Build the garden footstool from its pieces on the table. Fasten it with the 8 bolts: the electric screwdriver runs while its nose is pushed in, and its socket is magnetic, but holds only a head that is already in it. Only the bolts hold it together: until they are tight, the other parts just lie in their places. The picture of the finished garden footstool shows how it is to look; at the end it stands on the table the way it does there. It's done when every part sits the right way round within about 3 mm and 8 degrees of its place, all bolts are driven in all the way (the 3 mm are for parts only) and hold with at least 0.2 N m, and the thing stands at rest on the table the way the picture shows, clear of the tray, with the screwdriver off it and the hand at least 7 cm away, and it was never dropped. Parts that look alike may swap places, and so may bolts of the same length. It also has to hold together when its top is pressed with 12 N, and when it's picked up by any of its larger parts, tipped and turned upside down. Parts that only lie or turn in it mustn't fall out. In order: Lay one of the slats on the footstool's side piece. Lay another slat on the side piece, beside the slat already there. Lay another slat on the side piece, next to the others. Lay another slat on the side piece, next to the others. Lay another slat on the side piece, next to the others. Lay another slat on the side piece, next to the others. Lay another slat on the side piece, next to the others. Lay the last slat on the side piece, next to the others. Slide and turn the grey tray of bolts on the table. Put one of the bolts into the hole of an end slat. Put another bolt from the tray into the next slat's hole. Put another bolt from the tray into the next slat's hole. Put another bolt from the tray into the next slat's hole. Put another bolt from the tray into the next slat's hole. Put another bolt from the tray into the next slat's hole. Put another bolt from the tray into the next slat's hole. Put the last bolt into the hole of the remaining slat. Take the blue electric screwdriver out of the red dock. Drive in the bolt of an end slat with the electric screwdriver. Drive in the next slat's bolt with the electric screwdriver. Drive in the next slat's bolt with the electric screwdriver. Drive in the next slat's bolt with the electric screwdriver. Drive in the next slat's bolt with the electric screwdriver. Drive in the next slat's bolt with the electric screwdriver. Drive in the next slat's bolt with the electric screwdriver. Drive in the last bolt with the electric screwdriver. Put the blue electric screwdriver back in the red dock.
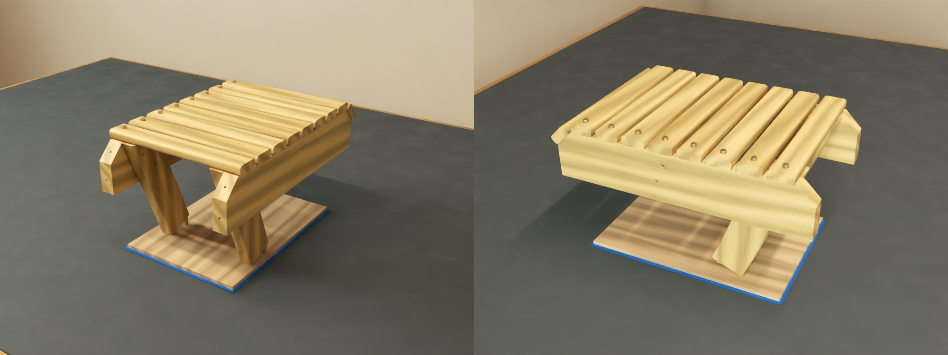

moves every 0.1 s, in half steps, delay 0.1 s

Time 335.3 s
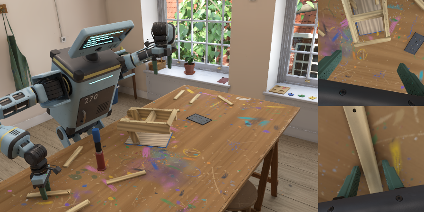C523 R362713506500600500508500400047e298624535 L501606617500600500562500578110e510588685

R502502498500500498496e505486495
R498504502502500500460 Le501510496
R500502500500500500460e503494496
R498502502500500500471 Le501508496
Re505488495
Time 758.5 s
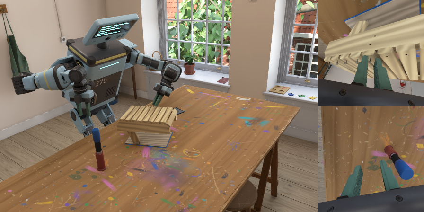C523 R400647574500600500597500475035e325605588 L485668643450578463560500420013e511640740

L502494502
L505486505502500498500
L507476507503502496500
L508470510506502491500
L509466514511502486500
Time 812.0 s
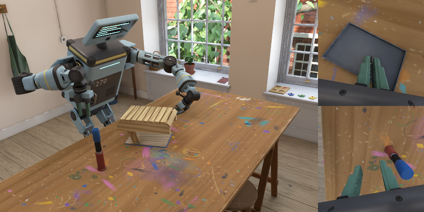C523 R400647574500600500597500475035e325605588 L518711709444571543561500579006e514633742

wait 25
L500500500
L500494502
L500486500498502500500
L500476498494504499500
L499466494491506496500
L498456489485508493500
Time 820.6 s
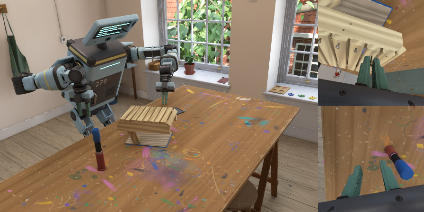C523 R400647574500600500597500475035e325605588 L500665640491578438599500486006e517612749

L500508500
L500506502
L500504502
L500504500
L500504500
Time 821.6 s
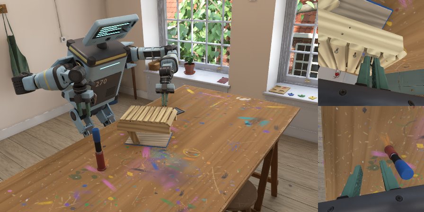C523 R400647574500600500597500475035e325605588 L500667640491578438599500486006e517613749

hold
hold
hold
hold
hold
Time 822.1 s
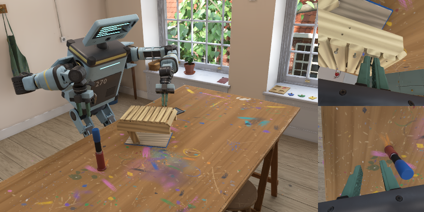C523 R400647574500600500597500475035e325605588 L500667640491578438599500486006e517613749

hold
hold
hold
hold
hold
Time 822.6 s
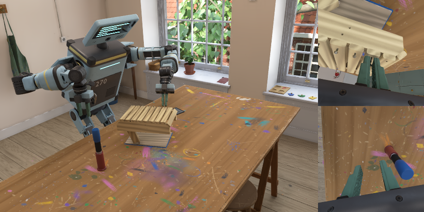C523 R400647574500600500597500475035e325605588 L500667640491578438599500486006e517613749

hold
hold
hold
hold
hold
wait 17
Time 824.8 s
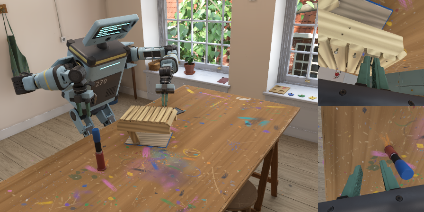C523 R400647574500600500597500475035e325605588 L500667640491578438599500486006e517613749

hold
hold
hold
hold
hold
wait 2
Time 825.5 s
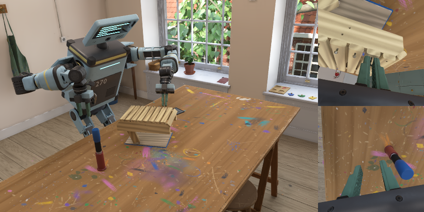C523 R400647574500600500597500475035e325605588 L500667640491578438599500486006e517613749

hold
hold
hold
hold
hold
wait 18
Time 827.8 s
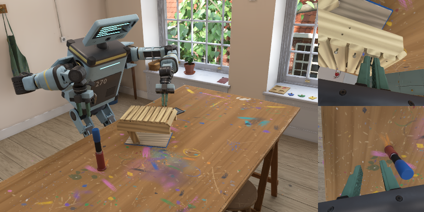C523 R400647574500600500597500475035e325605588 L500667640491578438599500486006e517613749

hold
hold
hold
hold
hold
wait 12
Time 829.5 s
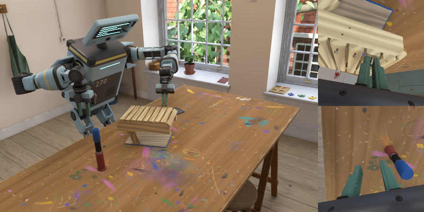C523 R400647574500600500597500475035e325605588 L500667640491578438599500486006e517613749

hold
hold
hold
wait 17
L500500500500500500514
L500500500500500500507
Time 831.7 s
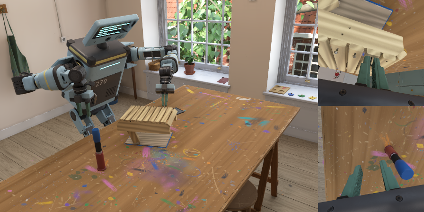C523 R400647574500600500597500475035e325605588 L500667640491578438599500486010e517613749

hold
hold
hold
L500496502
L501488506
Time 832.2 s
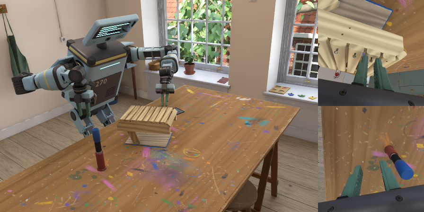C523 R400647574500600500597500475035e325605588 L500667640491578438599500486013e517613749

L506478509500502498500
L512470511503504495500
L522464513508508491500
L532460513513512488500
L540462516515516485500
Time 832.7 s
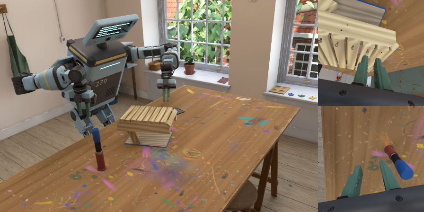C523 R400647574500600500597500475035e325605588 L505659643493582443598495480013e517608751

L543466521518520481500
L542472527518520479500e495468495
L538480532518520479504
L538488536520520480500
L539494540521520478500
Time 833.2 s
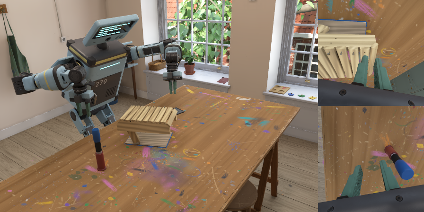C523 R400647574500600500597500475035e325605588 L517652652501592461588481457017e516601751

L534502546519520477500
L531506549518520479500e498482518
L526512552520520480500
L524518554519520477500
L519528557521520478500
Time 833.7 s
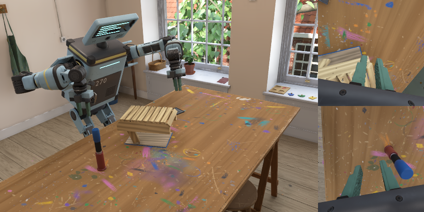C523 R400647574500600500597500475035e325604588 L524654665513596475575474439017e516598755

L515526558518520479500
L511532559518520479500
L509536559520520480504
L506540560521520478500e499498524
L504544560518520479500
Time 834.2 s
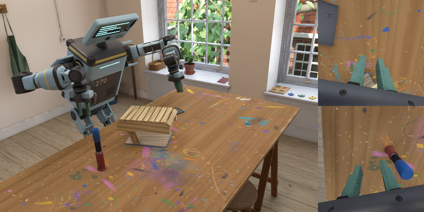C523 R400647574500600500597500475035e325605588 L527665683531594490553474419021e517598763

L500548559518520479500
L494552558520520480500
L491556553521520478500
L490556549519520477503e502512500
L488556549518520479500
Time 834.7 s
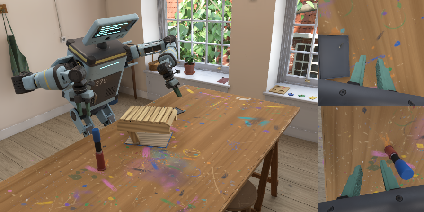C523 R400647574500600500597500475035e325605588 L526679697547588498533480408024e517602767

L485554546518520479496
L481558543520520480500e506542491
L480558537520520480500e506562491
L479558533518518479500e504568491
L478552526516516481500
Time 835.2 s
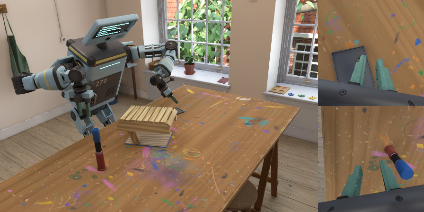C523 R400646574500600500597500475035e325605588 L520696709565576503511495401020e518614765

L483550521513514486500e499548484
L491540514508510489500e498548498
L498526510505504495500
L504516503502502498500
hold
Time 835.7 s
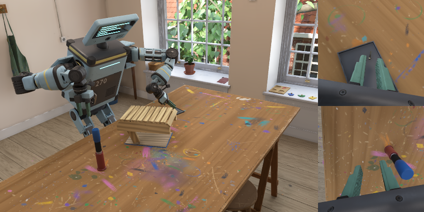C523 R400647574500600500597500475035e325605588 L519704711571571503504500400020e518624763

L500504500
hold
hold
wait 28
L500500500500500500493
L504504501
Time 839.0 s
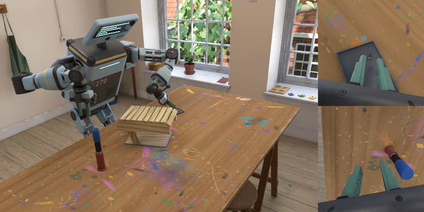C523 R400647574500600500597500475035e325605588 L519704711570571503504500400018e518624763

L510510500500502500500
L516516501e499516514
L520520502500502500500e498526522
L518520502500504500500
L516516501
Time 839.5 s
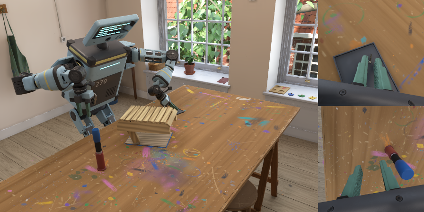C523 R400647574500600500597500475035e325605588 L523708712570571501502501400013e518628767

L510514502
L504512499
L502508500
L500506500
hold
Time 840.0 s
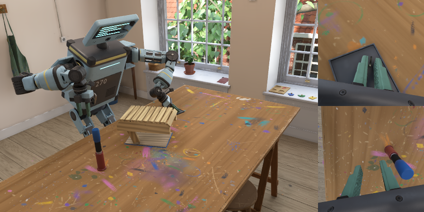C523 R400647574500600500597500475035e325605588 L525711712571571501501500400013e518629767

hold
L500506502500500500487
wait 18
L500504500
L500500500
L500492498
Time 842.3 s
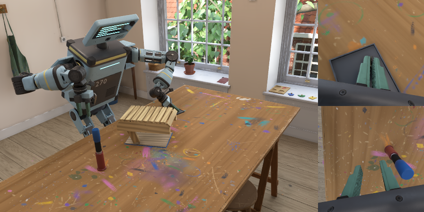C523 R400647574500600500597500475035e325605588 L524711712571570501501500400006e518629767

L499478496499500506500
L497468493498498510500
L498458491497496516500
L495450485496496522500
L493444474494494527500
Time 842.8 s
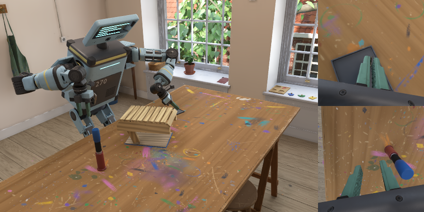C523 R400647574500600500597500475035e325605588 L524703710564577501503498400006e518622771

L489440463494494531500
L489438451493494533500
L489438443493492533500
L487436432493492533500
L484436425493494533500e501466455
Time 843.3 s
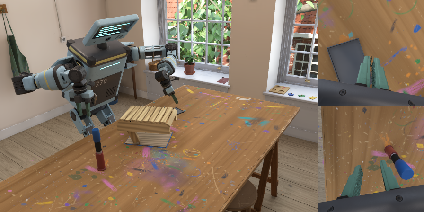C523 R400647574500600500597500475035e325605588 L521684695535594499512494401006e518613769

L485438422493494533500
L486440418493494533500
L486444418493494533500
L486448418493492533500
L486452418494492531500
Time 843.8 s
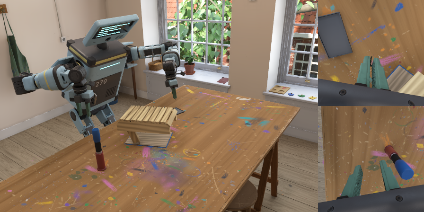C523 R400647574500600500597500475035e325605588 L517669675507600494519493402006e518608753

L488456416494494531500
L488460418493494533500e484500429
L487466422491492533500
L488474428492492531500
L487484434494492531500
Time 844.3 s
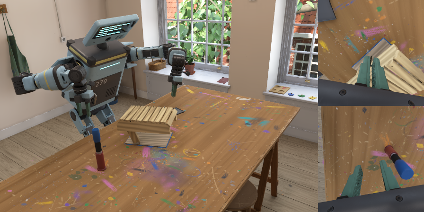C523 R400647574500600500597500475035e325605588 L514657653477596488528494404006e513610733

L487496442493492533500
L489506451493494533500
L491516462494494531500
L491524472493494527500
L493528482494494519500
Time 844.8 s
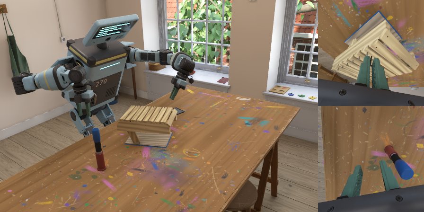C523 R400647574500600500597500475035e325605588 L511658639449584480535499406006e506618719

L496526489497496514500
L499522496498498508500
L498516498
L500510500
hold
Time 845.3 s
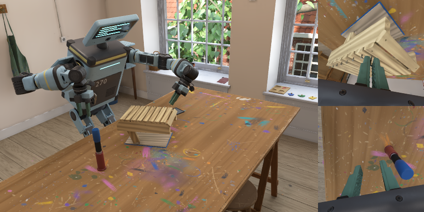C523 R400647574500600500597500475035e325605588 L510664637442578477537500407006e505622717

L500500500
hold
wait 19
L500502500
L502504500
L502506500
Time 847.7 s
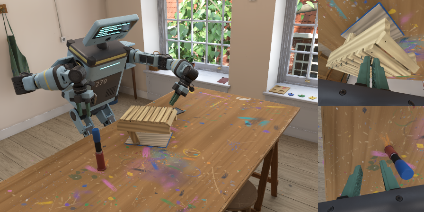C523 R400647574500600500597500475035e325605588 L510665637443578477537500407006e505622717

L500508500
L500508500
L500508502
L500506502
L500504500e498494498
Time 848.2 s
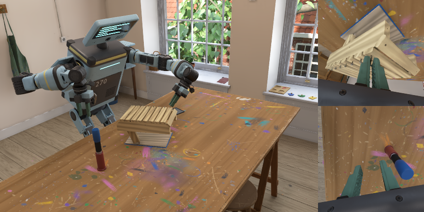C523 R400647574500600500597500475035e325605588 L510667637442578477537500407006e505623718

L500504498
L500506498
hold
L498506502
hold
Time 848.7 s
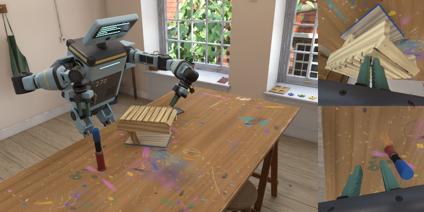C523 R400647574500600500597500475035e325605588 L510667637442578477537499407006e505622717

hold
L500508500502500500500
hold
L500500500500500500500
hold
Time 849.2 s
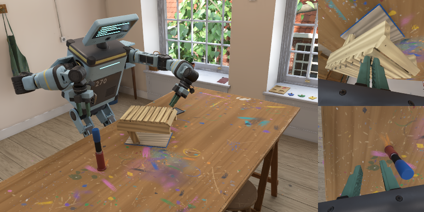C523 R400647574500600500597500475035e325605588 L510667637442578477537500407006e504623717

hold
hold
hold
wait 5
L500498500
L500496500
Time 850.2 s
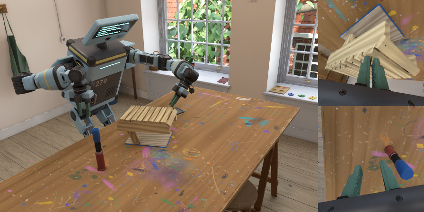C523 R400647574500600500597500475035e325605588 L510667637442578477537500407006e505623717

hold
L498500500
L500502500
L500504500
L500504500
L500504500
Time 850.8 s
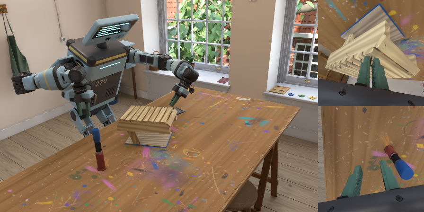C523 R400647574500600500597500475035e325605588 L510667637442578477537500407006e505623718

L500506500
hold
L500502498
hold
hold
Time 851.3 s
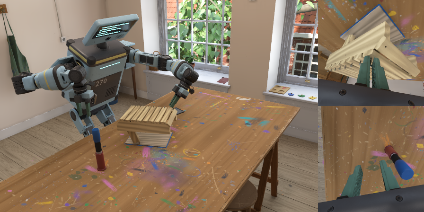C523 R400647574500600500597500475035e325605588 L510668637442578477537500407006e504623717

hold
hold
hold
hold
hold
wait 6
